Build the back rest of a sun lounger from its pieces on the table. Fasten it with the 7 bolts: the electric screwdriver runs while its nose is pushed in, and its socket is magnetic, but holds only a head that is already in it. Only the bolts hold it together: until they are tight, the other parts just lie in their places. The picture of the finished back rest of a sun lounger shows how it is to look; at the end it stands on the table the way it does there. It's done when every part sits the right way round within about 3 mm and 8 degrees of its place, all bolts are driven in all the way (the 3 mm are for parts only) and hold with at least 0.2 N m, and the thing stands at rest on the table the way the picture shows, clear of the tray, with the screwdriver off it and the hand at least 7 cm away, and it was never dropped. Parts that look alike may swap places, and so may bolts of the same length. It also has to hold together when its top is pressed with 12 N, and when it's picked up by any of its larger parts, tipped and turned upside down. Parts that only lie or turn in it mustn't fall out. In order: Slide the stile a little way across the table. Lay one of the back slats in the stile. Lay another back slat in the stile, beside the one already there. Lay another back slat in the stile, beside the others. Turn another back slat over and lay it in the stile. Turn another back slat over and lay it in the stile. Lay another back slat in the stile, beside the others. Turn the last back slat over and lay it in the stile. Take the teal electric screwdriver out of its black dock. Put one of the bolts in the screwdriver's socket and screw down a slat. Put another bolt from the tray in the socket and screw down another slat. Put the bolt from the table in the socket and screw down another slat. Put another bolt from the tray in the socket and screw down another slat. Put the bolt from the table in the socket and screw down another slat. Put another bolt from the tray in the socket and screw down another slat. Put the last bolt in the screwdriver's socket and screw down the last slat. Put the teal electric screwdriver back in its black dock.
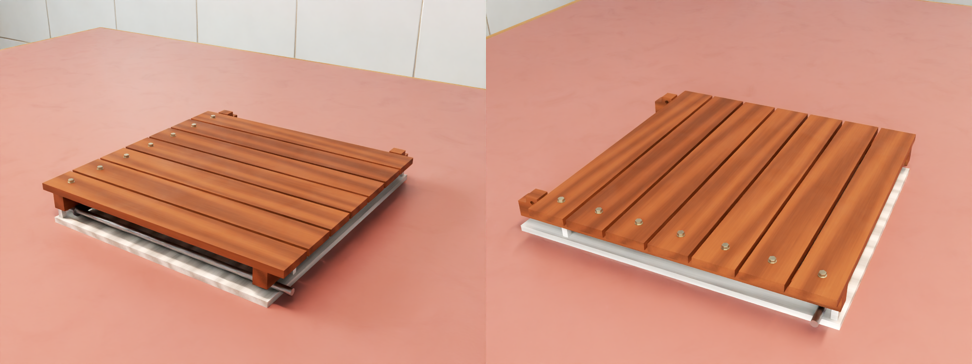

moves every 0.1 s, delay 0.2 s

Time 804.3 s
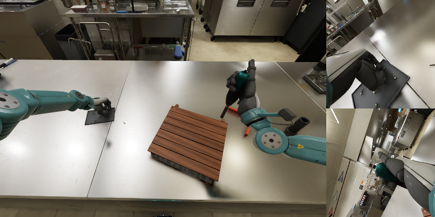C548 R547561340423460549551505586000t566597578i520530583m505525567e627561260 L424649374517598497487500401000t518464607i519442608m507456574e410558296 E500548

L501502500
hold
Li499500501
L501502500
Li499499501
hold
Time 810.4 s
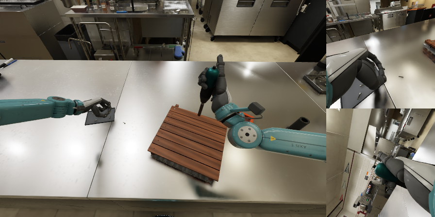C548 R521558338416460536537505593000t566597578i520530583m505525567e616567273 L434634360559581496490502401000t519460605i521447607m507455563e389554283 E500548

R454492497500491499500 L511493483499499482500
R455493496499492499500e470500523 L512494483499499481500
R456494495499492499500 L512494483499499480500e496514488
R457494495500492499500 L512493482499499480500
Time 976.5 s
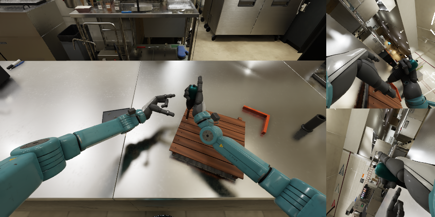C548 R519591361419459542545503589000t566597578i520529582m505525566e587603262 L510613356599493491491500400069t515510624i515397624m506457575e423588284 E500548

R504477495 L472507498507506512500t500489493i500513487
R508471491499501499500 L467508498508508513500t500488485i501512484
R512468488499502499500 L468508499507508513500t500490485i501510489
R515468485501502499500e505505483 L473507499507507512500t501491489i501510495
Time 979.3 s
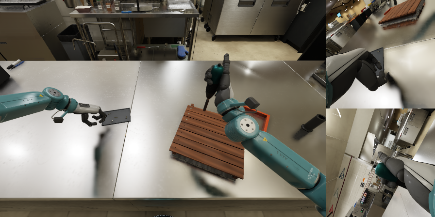C548 R532562349421460546549503587000t566597578i520529582m505525566e605596256 L421641349511598484417500444001t517465606i518442608m506456575e393557285 E500548

hold
hold
hold
hold
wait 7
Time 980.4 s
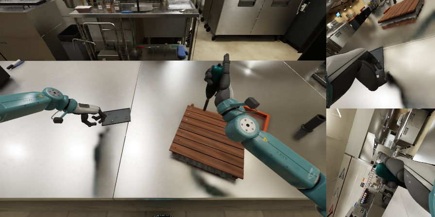C548 R532562349421460546549503587000t566597578i520529582m505525566e605596256 L420641349510598485417500444001t517465606i518442608m506456575e393557285 E500548

hold
B499506492
B497518477
B496531460
B495541447
B494546439
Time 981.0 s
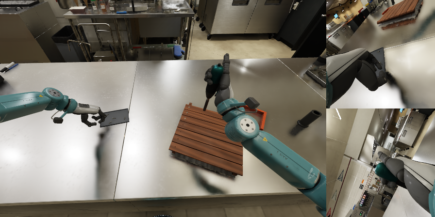C548 R531562349421460546549503587000t566597578i520529582m505525566e604596256 L420641349510598485417499444001t517465606i518442608m506456575e392557285 E500548

B494548436
B494546439
B495540447
B496531459
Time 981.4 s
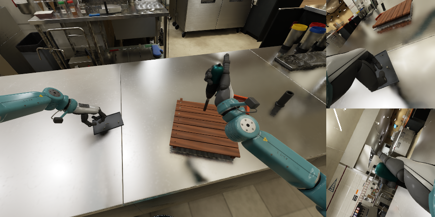C548 R532562349421460546549503587000t566597578i520529582m505525566e606596259 L420641349510598485417500444001t517465606i518442608m506456575e394557284 E500548

B498518475
B498507489
L501499500 B496507488
B490517474
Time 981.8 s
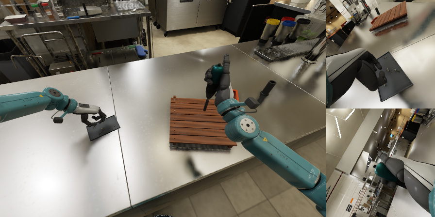C548 R532562349421460546549503587000t566597578i520529582m505525566e605596256 L421641349510598485417500444001t517465606i518442608m506456575e394557285 E500548

B484530457
B480539444
B479544437
B478545436
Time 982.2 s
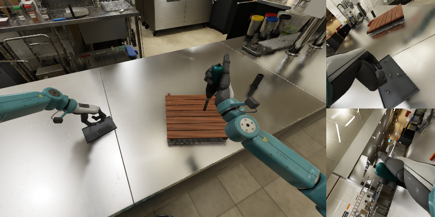C548 R532562349421460546549503587000t566597578i520529582m505525566e606596259 L420641349510598485417499444001t517465606i518442608m506456575e394557284 E500548

B479542439
B482536448
B487527461
B493515477
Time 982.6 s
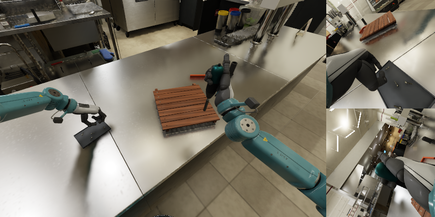C548 R532562349421460546549503587000t566597578i520529582m505525566e606596260 L420641349510598485417500444001t517465606i518442608m506456575e394557285 E500548

hold
hold
hold
hold
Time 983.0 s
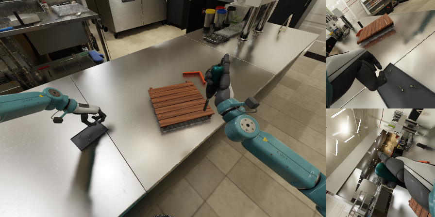C548 R532562349421460546549503587000t566597578i520529582m505525566e605596256 L420641349510598485417500444001t517465606i518442608m506456575e393557286 E500548

hold
hold
hold
hold
hold
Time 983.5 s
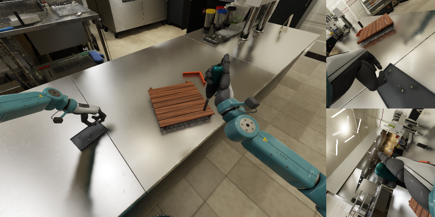C548 R532562349421460546549503587000t566597578i520529582m505525566e605596256 L420641349510598485417500444001t517465606i518442608m506456575e393557285 E500548

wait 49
L501502499500499500500
L502505498500497500500
L502509496500495500500
L503512495501493500500
L503513495501494501500
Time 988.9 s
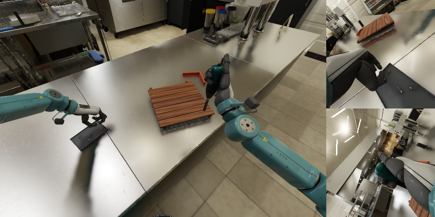C548 R532562349421460546549503587000t566597578i520529582m505525566e605596256 L421642349510598485418500443001t517465606i518442608m506456575e393557285 E500548

L502511496500496501500
L501508499500498500500
L500505500
L500503500
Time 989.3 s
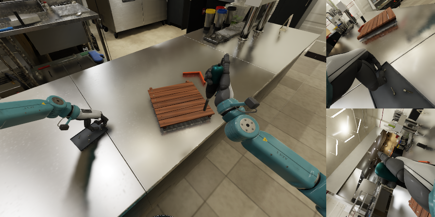C548 R532562349421460546549503587000t566597578i520529582m505525566e605596256 L422647347510598486423499436001t517465606i518442608m506456575e391558283 E500548

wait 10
L500501500
hold
L500502500
hold
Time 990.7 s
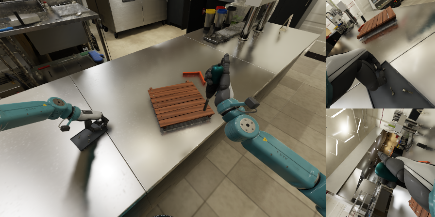C548 R532562349421460546549503587000t566597578i520529582m505525566e605596256 L422649347511599487423500436000t517465606i519442608m506456575e392560283 E500548

L499502499
L499503499
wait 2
L499502499
Li499499502
hold
L499503499
hold
L499503499
L498503498
L496502497i499498502
L494502495i499498501
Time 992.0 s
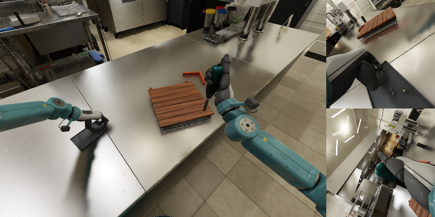C548 R532562349421460546549503587000t566597578i520529582m505525566e604596256 L422649347511598487423500436000t517465606i518443608m507456575e392560283 E500548

L494502495
L495502495
L495502495i500501500
L495502497
